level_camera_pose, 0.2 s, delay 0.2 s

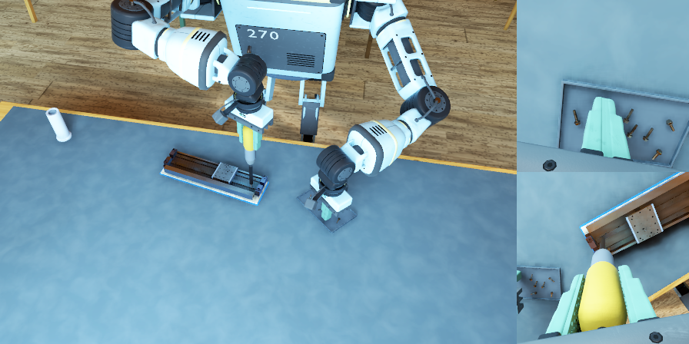R -29 805 785, 0 100 0, -80 0 60, 34. L 176 991 685, 0 100 0, -55 0 84, 0. Base. Camera 1013, -1 76 65, 100 1 0
R493701446500600500420500560034 L544748421500600500445500584000 B500500500

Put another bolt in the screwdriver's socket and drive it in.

R493701447500600501420500560000 L543747420500600500445500584000
